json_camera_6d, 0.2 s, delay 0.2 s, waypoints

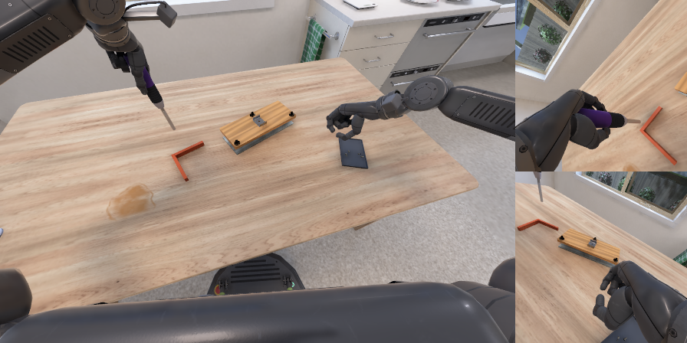R 241 -114 547, -28 63 72, -54 -73 43, 2, tips 17 35 106, 18 59 107, 6 43 74, -10 40 66, -22 39 60. L -298 -223 453, -18 64 75, 34 75 -56, 13, tips 16 -32 124, 25 -67 126, 5 -52 121, -10 -43 56, -22 -42 51. Base. Head -3 53. Camera 556, 0 -53 -85
{"right": {"position": [0.241, -0.114, 0.547], "rotation": [-0.797, 0.270, -0.540, -0.536, -0.727, 0.428], "gripper": 0.002, "thumb": [0.017, 0.035, 0.106], "index": [0.018, 0.059, 0.107], "middle": [0.006, 0.043, 0.074], "ring": [-0.010, 0.040, 0.066], "little": [-0.022, 0.039, 0.060]}, "left": {"position": [-0.298, -0.223, 0.453], "rotation": [0.925, -0.153, 0.348, 0.337, 0.754, -0.563], "gripper": 0.013, "thumb": [0.016, -0.032, 0.124], "index": [0.025, -0.067, 0.126], "middle": [0.005, -0.052, 0.121], "ring": [-0.010, -0.043, 0.056], "little": [-0.022, -0.042, 0.051]}, "base": [0.000, 0.000, 0.000], "head": [-0.059, 0.922]}

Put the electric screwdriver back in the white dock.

{"right": {"position": [0.240, -0.114, 0.547], "rotation": [-0.799, 0.263, -0.541, -0.532, -0.728, 0.432], "gripper": 0.001, "thumb": [0.018, 0.035, 0.106], "index": [0.018, 0.059, 0.107], "middle": [0.006, 0.043, 0.074], "ring": [-0.010, 0.041, 0.065], "little": [-0.021, 0.039, 0.059]}, "left": {"position": [-0.375, -0.181, 0.427], "rotation": [0.859, -0.279, 0.429, 0.488, 0.698, -0.523], "gripper": 0.001, "thumb": [0.019, -0.054, 0.116], "index": [0.021, -0.048, 0.119], "middle": [0.005, -0.052, 0.121], "ring": [-0.010, -0.043, 0.056], "little": [-0.021, -0.042, 0.051]}, "base": [0.000, 0.000, 0.001], "head": [-0.059, 0.922]}
